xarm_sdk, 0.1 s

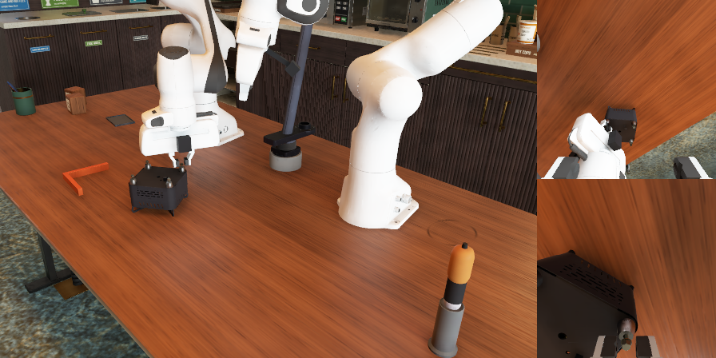R 362 -19 869, 0 0 -100, -94 33 0, 16. L 288 158 1085, 12 -13 -98, 73 68 0, 80. Camera 975 980 1368, -61 -66 -43, -74 67 1
right.set_servo_cartesian([362.0, -19.0, 869.4, 180.0, 0.0, -109.1])
right.set_gripper_position(165)
left.set_servo_cartesian([288.1, 157.8, 1084.7, -180.0, 10.1, 133.1])
left.set_gripper_position(847)

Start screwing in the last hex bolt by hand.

right.set_servo_cartesian([362.0, -19.0, 870.3, 180.0, 0.0, -107.6])
right.set_gripper_position(208)
left.set_servo_cartesian([289.4, 159.2, 1084.7, -180.0, 10.1, 133.1])
